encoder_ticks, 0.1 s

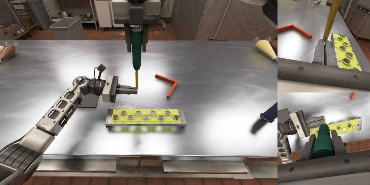R joints 110 6 -89 67 -74 99 -118, 487 7 283, 4 1 -100, 0 -100 -1, 34. L joints 31 20 -26 77 -71 72 -78, 486 18 98, 0 -99 -13, -100 0 0, 2. Torso joints 335. Base. Head 0 45. Camera 122 0 451, 71 0 -71, 0 -100 0
3304,2121,1031,2810,1204,3174,705,34,2406,2271,1747,2929,1240,2864,1162,2,335,0,0,2048,2049,2559

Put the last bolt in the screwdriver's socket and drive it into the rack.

3300,2122,1029,2815,1200,3170,709,25,2406,2271,1748,2930,1241,2864,1162,4,335,0,0,2048,2049,2558
